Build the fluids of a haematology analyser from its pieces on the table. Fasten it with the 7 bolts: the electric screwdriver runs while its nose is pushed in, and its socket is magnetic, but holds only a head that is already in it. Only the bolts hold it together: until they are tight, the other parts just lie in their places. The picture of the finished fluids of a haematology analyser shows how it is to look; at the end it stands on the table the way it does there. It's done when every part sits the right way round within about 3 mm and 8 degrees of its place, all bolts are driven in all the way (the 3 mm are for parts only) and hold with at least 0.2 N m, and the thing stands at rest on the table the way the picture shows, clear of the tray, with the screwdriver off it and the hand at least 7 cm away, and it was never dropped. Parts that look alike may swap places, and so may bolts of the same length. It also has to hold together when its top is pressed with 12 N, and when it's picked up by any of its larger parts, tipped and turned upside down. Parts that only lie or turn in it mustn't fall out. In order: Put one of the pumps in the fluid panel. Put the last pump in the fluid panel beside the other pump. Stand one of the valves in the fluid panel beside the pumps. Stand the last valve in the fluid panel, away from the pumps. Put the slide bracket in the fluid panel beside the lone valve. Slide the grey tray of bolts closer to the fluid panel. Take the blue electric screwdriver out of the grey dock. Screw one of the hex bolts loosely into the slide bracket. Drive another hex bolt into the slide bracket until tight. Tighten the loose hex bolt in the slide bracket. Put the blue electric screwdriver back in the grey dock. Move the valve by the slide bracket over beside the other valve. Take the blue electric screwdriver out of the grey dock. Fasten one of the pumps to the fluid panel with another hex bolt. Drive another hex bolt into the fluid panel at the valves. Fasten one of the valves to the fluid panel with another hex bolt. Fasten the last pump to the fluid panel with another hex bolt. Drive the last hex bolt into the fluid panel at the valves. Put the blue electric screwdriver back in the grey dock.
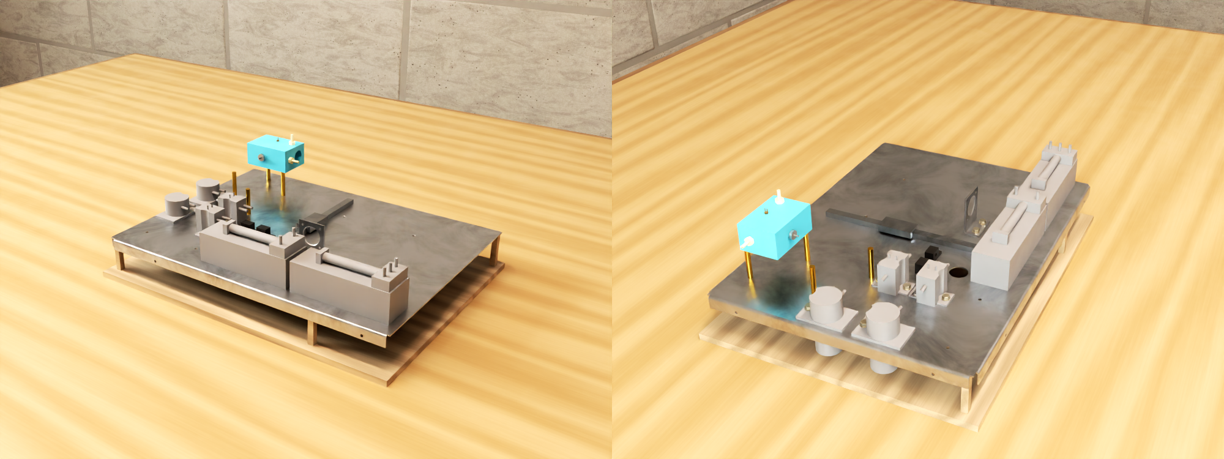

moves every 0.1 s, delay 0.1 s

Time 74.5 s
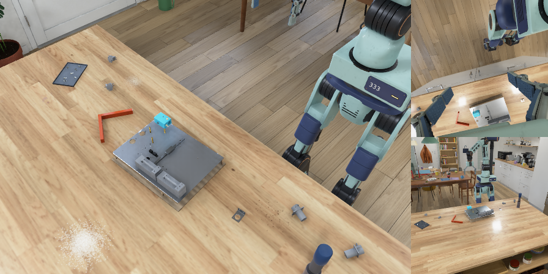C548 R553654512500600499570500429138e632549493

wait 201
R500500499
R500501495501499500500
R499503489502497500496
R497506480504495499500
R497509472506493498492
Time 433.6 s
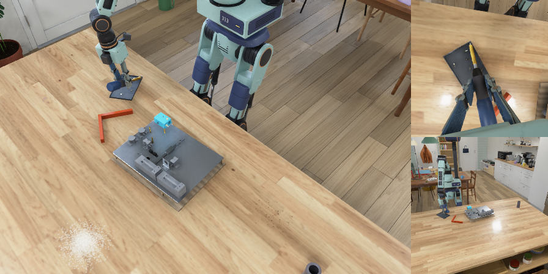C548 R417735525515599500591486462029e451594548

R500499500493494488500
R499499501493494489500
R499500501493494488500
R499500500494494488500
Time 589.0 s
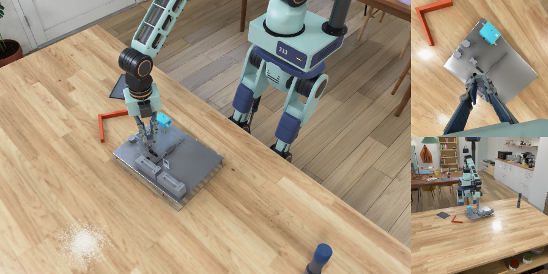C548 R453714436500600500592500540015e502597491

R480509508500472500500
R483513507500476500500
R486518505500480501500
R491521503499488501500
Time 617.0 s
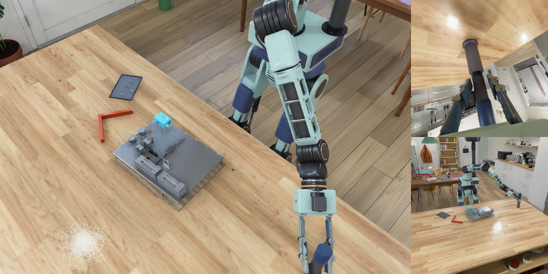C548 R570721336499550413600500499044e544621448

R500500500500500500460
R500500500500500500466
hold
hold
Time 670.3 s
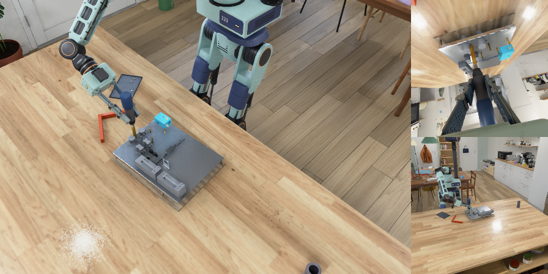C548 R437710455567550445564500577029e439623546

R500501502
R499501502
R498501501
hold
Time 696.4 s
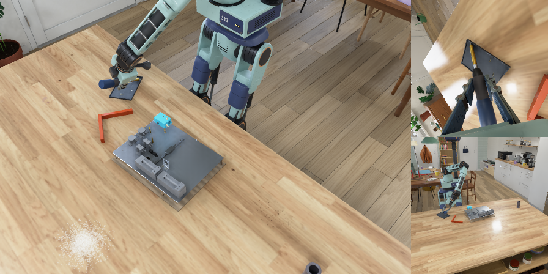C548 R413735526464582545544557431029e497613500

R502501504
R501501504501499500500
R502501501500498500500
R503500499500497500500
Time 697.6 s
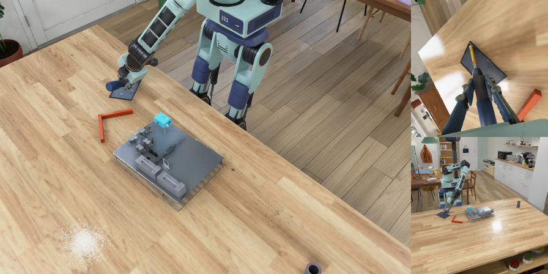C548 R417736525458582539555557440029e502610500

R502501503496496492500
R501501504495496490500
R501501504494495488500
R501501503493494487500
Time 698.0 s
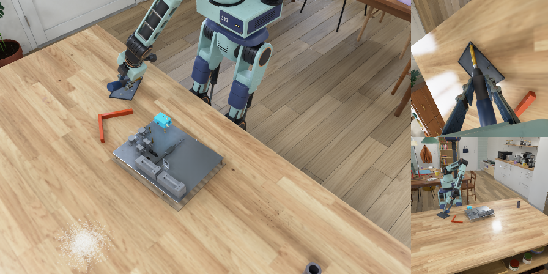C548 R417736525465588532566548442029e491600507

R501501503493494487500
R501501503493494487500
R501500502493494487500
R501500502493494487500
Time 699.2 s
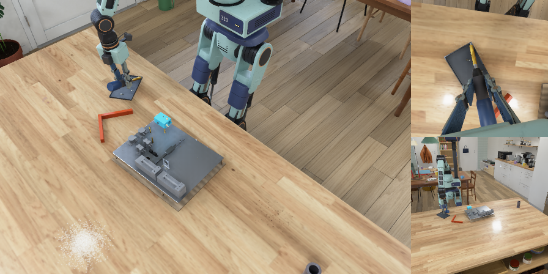C548 R417735526513599502591488461029e449594551

R501500500493494488500
R501500500492494488500
R500500500492494488500
R500500500493495487500
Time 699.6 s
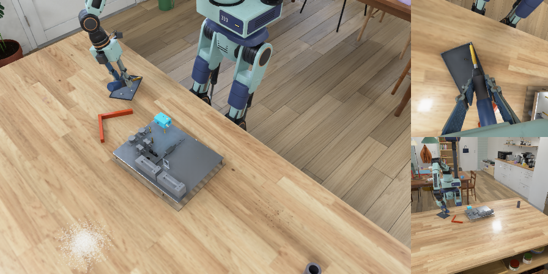C548 R417735526529596496591471471029e443600558

R500500500493495488500
R500500500493494488500
R500499500493495488500
R500500500495496491500
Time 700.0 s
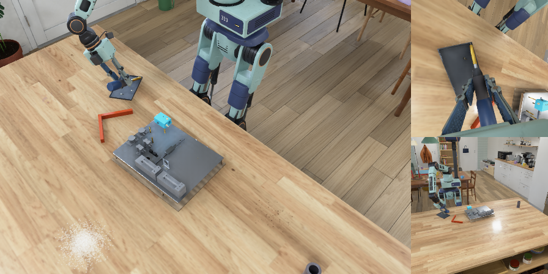C548 R417735526549586490585450485029e435614564

R500499500496497494500
R499497498
R498495497499501499500
R496490499500503499500
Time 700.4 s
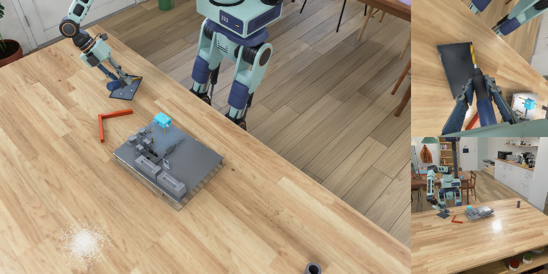C548 R416735525557582488581442491029e434618565

R493484502500506500500
R493484503500507500500
R496487502500506500500
R498493501
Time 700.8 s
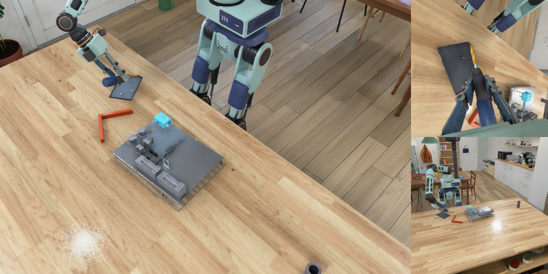C548 R414729526556581484580442484029e434614568

R498497501500501500500
hold
R500499500
hold
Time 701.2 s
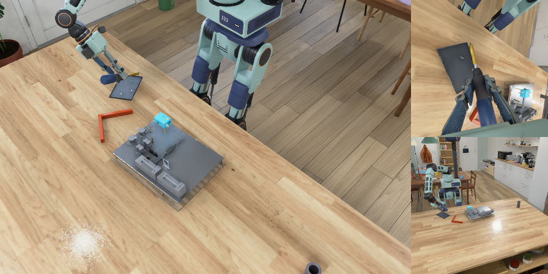C548 R414728526556581483579442482029e434614568

hold
hold
hold
hold
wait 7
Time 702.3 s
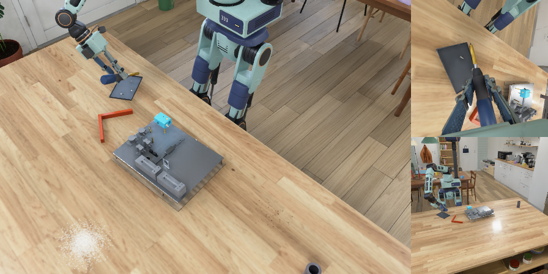C548 R414728526556581483580442483029e434614568

hold
hold
hold
hold
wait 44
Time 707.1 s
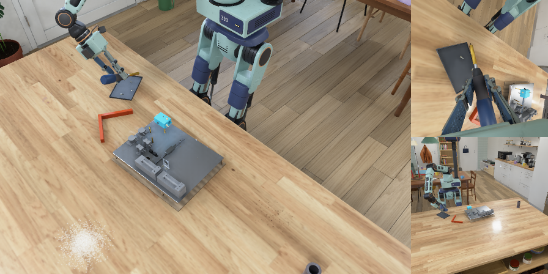C548 R414728526556581483580442483029e434614568

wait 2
R501497500501501500500
R502494499504501500500
R505489497509502501500
R508484495514504501500
R512479492520505503500
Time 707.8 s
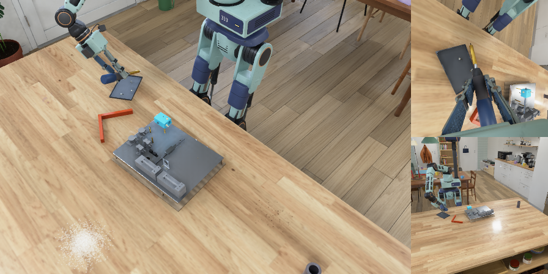C548 R415726525555583487579444477029e436611565

R514477489524506505500
R516477485525508507500
R517478482525509510500
R518477478525509513500
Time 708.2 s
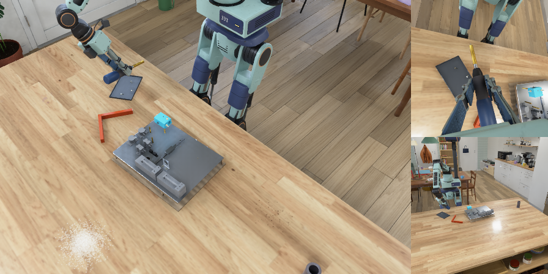C548 R422716520547587514579465449029e448599545

R519477476523509516500
R519478474520509518500
R519479470518510521500
R518481467516510523500
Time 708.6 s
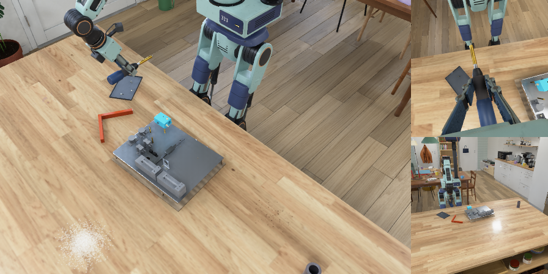C548 R430706510529588538574505433029e466593528

R516482465514509524500
R515482465511509525500
R516483464509509526500
R516485464506508527500
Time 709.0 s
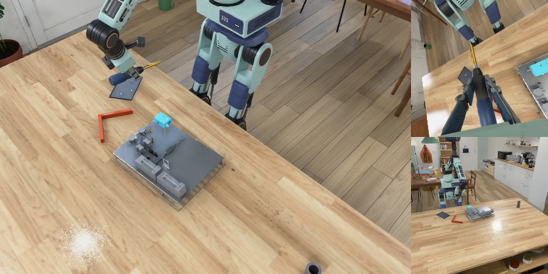C548 R437699495503585552555543428029e484593514

R515486464503507528500
R513488465499507528500
R511489464497507529500
R510491463495506528500
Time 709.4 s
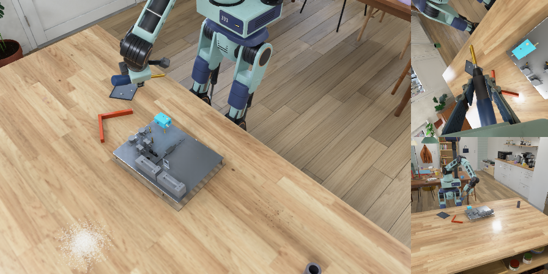C548 R443693479474579556523561424029e502597505

R509494463492505527500
R508496465489504527500
R506498466487503527500
R504499468485503525500
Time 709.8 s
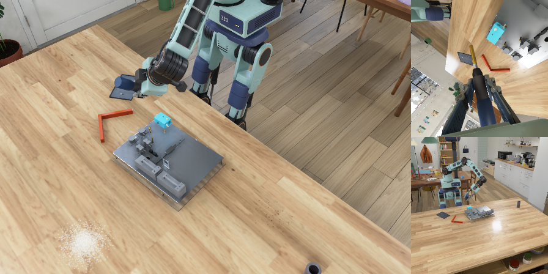C548 R447691463447569549492554416029e517605500

R503501469483502524500
R501503472481501523500
R501506474480500521500
R501511479482500517500
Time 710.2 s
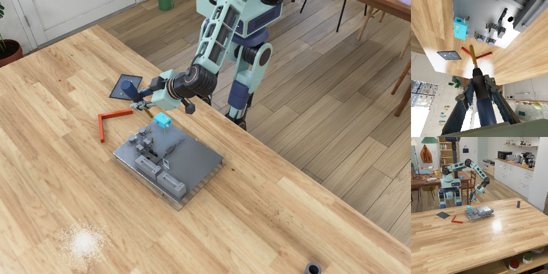C548 R448692450426558534475523406029e531612498

R501517485485499513500
R500521491490499508500
R500522497
R500519500
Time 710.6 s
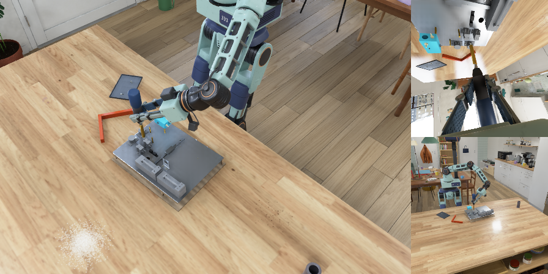C548 R448700444416550523474500404029e536621497

R500513501
R500507500
R500502500
hold
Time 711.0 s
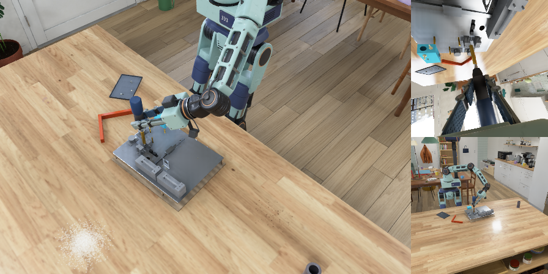C548 R448705444417550523473501404029e536624496

hold
hold
hold
hold
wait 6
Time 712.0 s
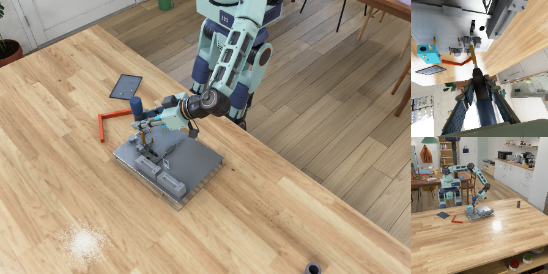C548 R448705444417550523473501404029e536624496

hold
hold
hold
hold
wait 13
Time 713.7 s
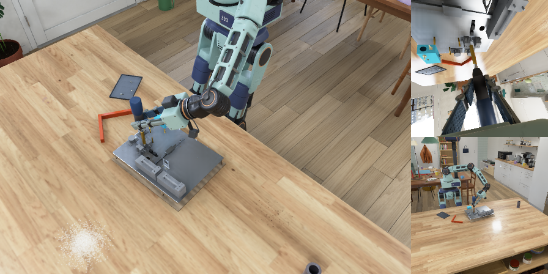C548 R448705444417550523473501404029e536624496

hold
hold
hold
hold
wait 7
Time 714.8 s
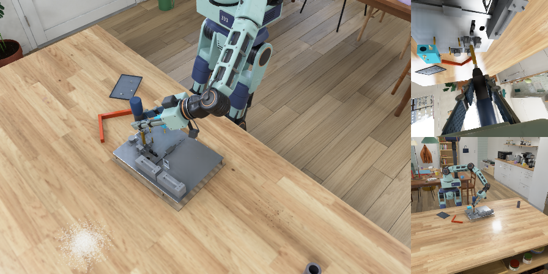C548 R448705444417550523473501404029e536624496

hold
hold
hold
hold
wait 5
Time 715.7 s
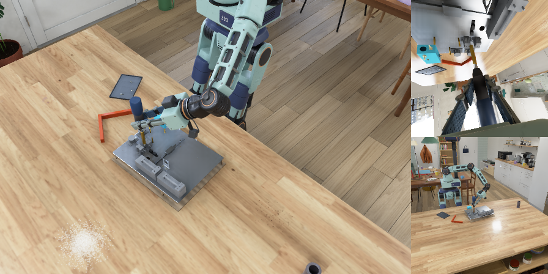C548 R448705444417550523473501404029e536624496

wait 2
R500500499
R499502498
R499504499
R500504500
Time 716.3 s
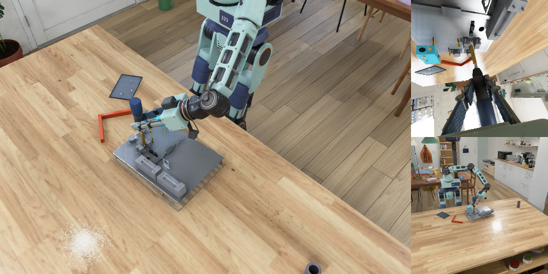C548 R448707444417550523473501404029e535625496

R501504501
R502504501
R501504501
R501503501
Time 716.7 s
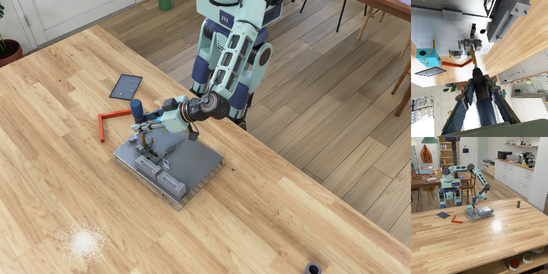C548 R448709444417550523473501404029e535626496

hold
hold
R499499500
hold
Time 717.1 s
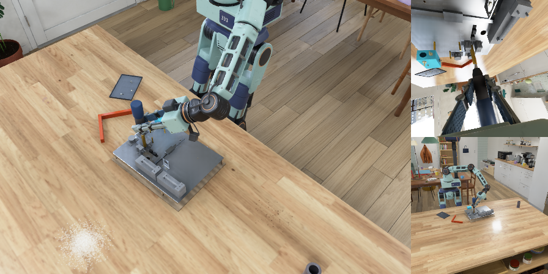C548 R448709444417550523473500404029e536626496

R500500499
hold
R501499500
R501499501
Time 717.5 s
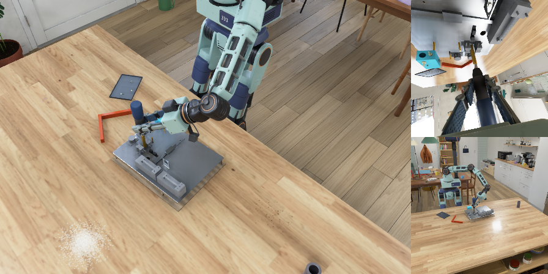C548 R448709444417550523473501404029e535627495

R501499501
hold
hold
R500500500
hold
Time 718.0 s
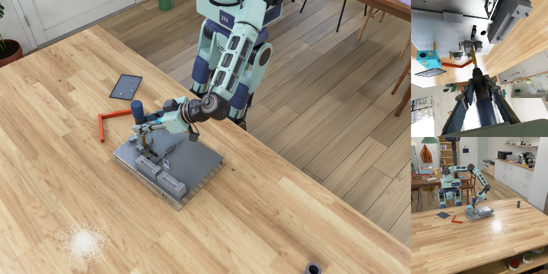C548 R448709444417550523473501404029e535627496

R500501500
R500501500
R500501500
R500501501
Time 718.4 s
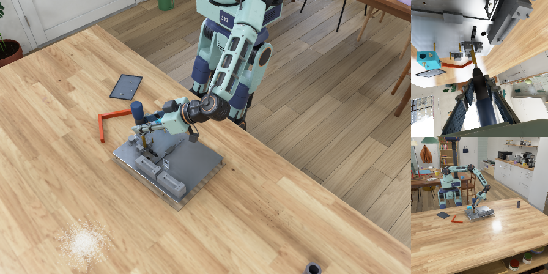C548 R448710444417550523473501404029e535627495

R500501501
hold
R500501500
hold
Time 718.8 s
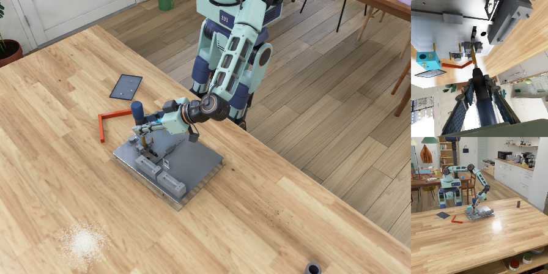C548 R448710444417550523473500404029e535627495

hold
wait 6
R500503500
R500504500
R500505500
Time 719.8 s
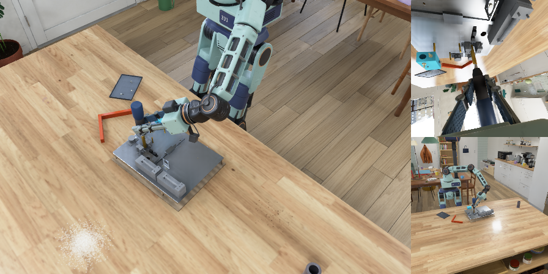C548 R448710444417550523473500404029e535628495

R500506501
hold
hold
hold
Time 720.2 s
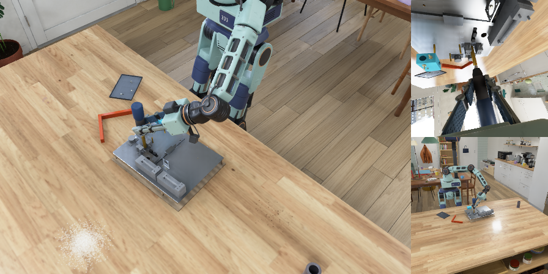C548 R448711444416550523473500404029e535628495

R500505500
hold
hold
hold
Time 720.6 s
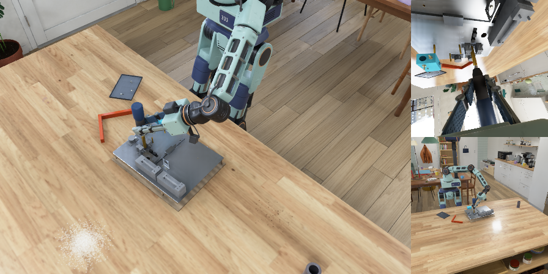C548 R448711444416550523473500404029e535629495

hold
hold
R499505501
hold
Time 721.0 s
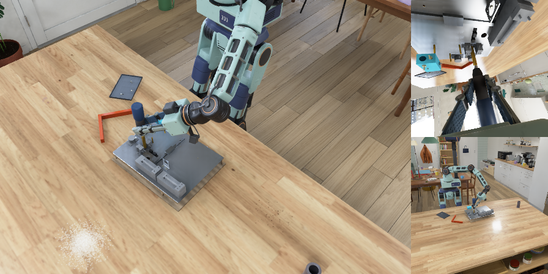C548 R448711444416550523473500404029e535629495

hold
hold
hold
hold
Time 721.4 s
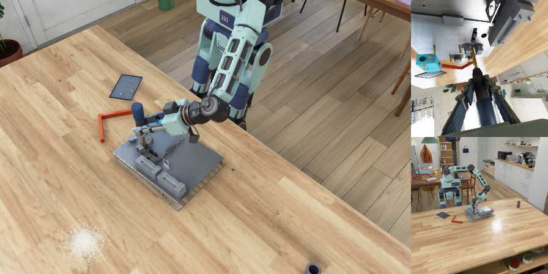C548 R448712444417550523474500404029e535629495

R500505501
hold
R500505500
hold
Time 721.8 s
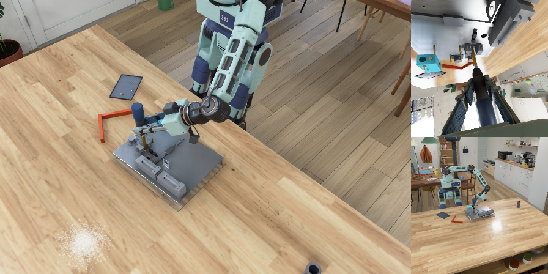C548 R448712444416550523474500404029e535629495

R499505500
hold
hold
hold
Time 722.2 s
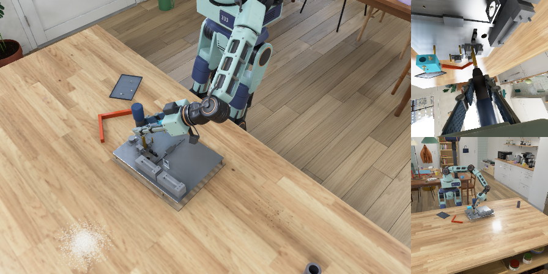C548 R448712444417550523473500404029e535629495

R500504500
hold
hold
hold
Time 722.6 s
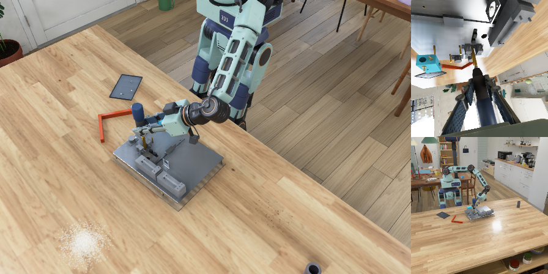C548 R448712444417550523473500404029e535629495

hold
hold
hold
hold
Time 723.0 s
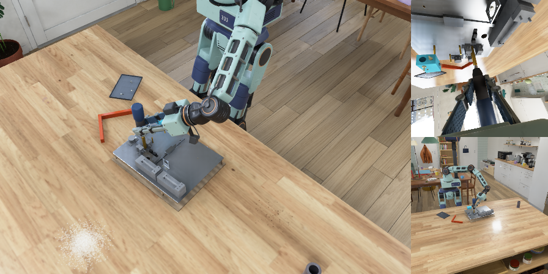C548 R448712444417550523473500404029e535629495

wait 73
R500502500
R499498500
R499493500
R499488500
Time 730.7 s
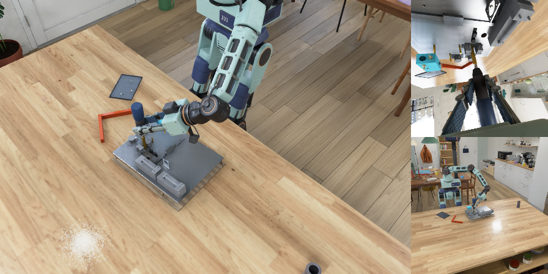C548 R448711444417550523473501404029e535628495

R500479500
R501472500
R499471504502501499500
R495471510505504496500
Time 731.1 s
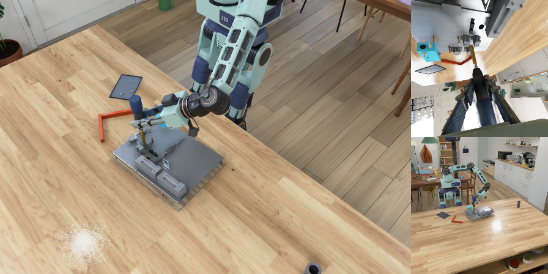C548 R448701444417551524473502404029e536620497

R487475522508507492500
R479483533511508488500
R474492540512509487500
R474498540510508487500
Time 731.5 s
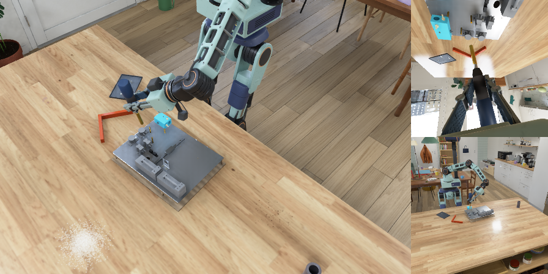C548 R441693455427557538466518408029e528613498

R474502540509507487500
R474505541507507487500
R475507539505507488500
R476507538505506489500
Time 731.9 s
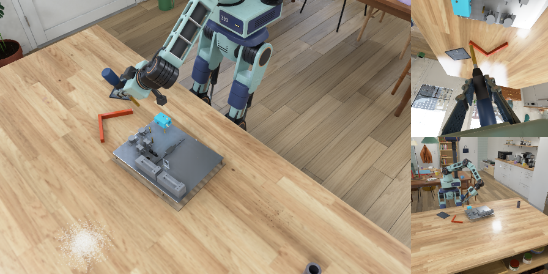C548 R429696474446565554462538416029e510607500

R475507539504505489500
R474510538503505488500
R474512538502505488500
R476514536501505488500
